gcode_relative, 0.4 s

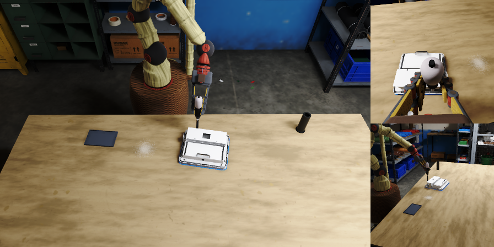R 441 229 934, 65 -10 -75, -14 -99 2, 29. Base. Camera 1373 171 1893, -66 0 -75, 0 100 0

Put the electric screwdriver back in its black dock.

G91 G1 X-0.1 Y-0.4 Z1.2 A0.0 B0.0 C0.0 S0.0
